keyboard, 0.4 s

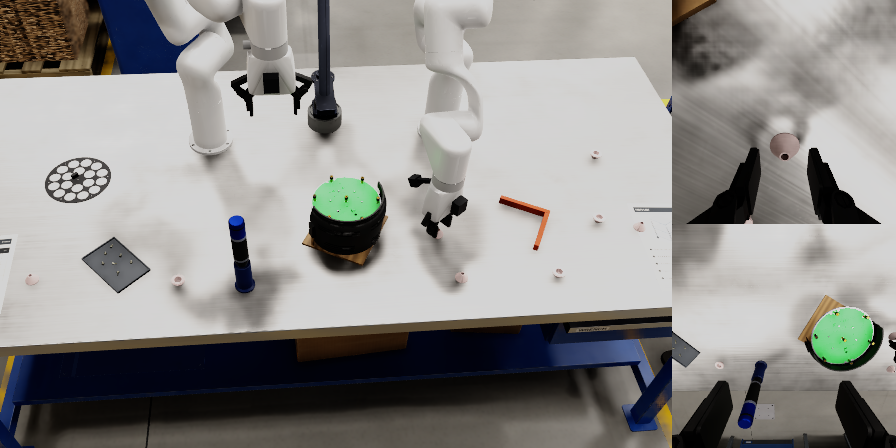R -120 975 1186, 0 100 0, 100 0 8, 89. L 281 1291 1131, 0 100 0, 72 0 69, 44. Camera 1337, 1 75 66, 100 -2 0

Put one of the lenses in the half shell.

L> f8 w1
